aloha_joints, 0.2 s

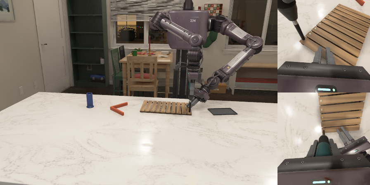R joints 95 -6 -122 59 -64 21 69, 549 25 905, 0 0 -100, -100 0 0, 33. L joints 58 43 -111 95 3 -6 -119, 468 25 789, 39 -67 -63, -87 -50 0, 12. Torso joints 779. Base. Camera 1772 -85 1273, -94 -15 -30, -16 99 0
[1.005, 0.752, -1.941, 1.650, 0.045, -0.107, -2.085, 0.11, 1.667, -0.099, -2.136, 1.034, -1.109, 0.365, 1.196, 0.30, 0.779, 0.000, 0.000, 0.000]

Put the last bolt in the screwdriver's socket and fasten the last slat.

[0.997, 0.736, -1.949, 1.623, 0.048, -0.103, -2.083, 0.11, 1.647, -0.108, -2.146, 1.015, -1.099, 0.358, 1.191, 0.00, 0.783, 0.000, 0.000, 0.000]
